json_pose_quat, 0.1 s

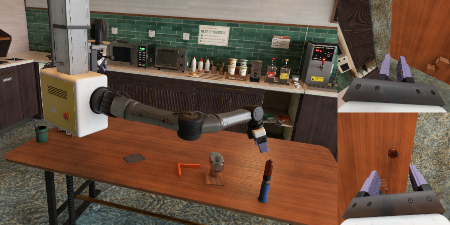R 452 -804 301, 23 -32 -92, -81 -59 1, 70. L 526 403 469, 55 15 -82, -79 -21 -57, 20. Base. Camera -808 -1176 867, 76 56 -33, 61 -79 6
{"right": {"position": [0.452, -0.804, 0.301], "rotation": [0.092, 0.875, -0.442, 0.177], "gripper": 0.070}, "left": {"position": [0.526, 0.403, 0.469], "rotation": [0.238, -0.757, 0.580, -0.184], "gripper": 0.020}, "base": [0.000, 0.000, 0.000]}

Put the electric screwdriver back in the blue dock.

{"done": true}
